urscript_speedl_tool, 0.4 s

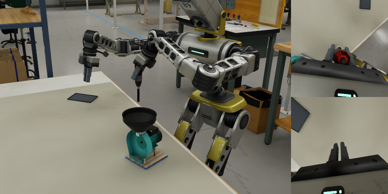R -286 532 1525, -15 98 -14, 67 0 -74, 9. L -39 466 1388, -42 88 22, 48 0 88, 30. Base. Camera 724, 0 38 93, 100 -1 0

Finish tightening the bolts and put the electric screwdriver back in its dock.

speedl(in_tool([0.000, 0.000, 0.000, 0.00, 0.00, 0.00]), a=5) # right
rq_move(233) # right
speedl(in_tool([-0.048, 0.037, 0.139, -0.05, 0.02, 0.13]), a=5) # left
rq_move(255) # left
set_base([0.000, 0.000, 0.000])
